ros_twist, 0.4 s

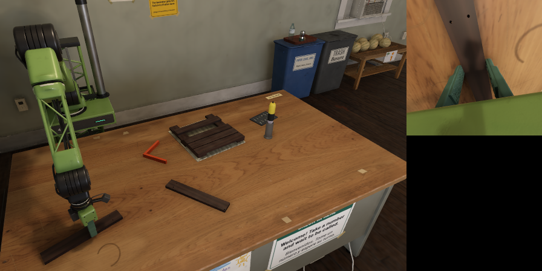R 912 -12 12, 0 -1 -100, 96 28 0, 47. Base. Camera 1696 81 876, -75 35 -56, 43 90 -1

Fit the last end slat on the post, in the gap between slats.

twist: {linear: {x: -0.001, y: -0.002, z: 0.107}, angular: {x: 0.00, y: 0.00, z: 0.00}}
gripper: {position: 0.037}
cmd_vel: {linear: {x: 0.000, y: 0.000}, angular: {z: 0.000}}
